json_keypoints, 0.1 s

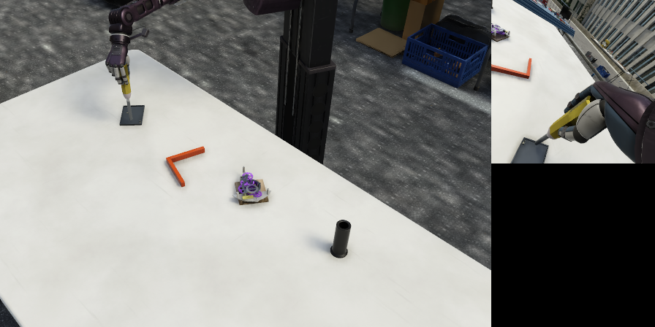R 556 13 187, -1 13 -99, 47 87 11, 21, tips 12 12 104, 20 45 105, 5 47 105, -8 36 47, -18 35 42. Base. Camera 694 1565 1164, -25 -70 -66, -94 34 1
{"arm": {"points": [558.0, -2.8, 306.2, 546.5, -4.7, 185.0, 565.9, 31.1, 189.5], "thumb": [12.3, 12.3, 104.3], "index": [19.7, 44.7, 105.0], "middle": [4.6, 47.2, 105.2], "ring": [-8.3, 36.1, 47.3], "little": [-18.1, 35.1, 42.4]}, "base": [0.0, 0.0, 0.000]}

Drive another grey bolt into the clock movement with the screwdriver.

{"arm": {"points": [545.6, 5.3, 303.7, 537.6, 10.2, 183.3, 549.8, 32.7, 186.2], "thumb": [12.6, 24.8, 102.5], "index": [18.8, 40.8, 104.3], "middle": [4.8, 38.9, 101.0], "ring": [-8.4, 36.1, 47.1], "little": [-17.7, 34.4, 43.2]}, "base": [-0.1, 0.1, 0.000]}
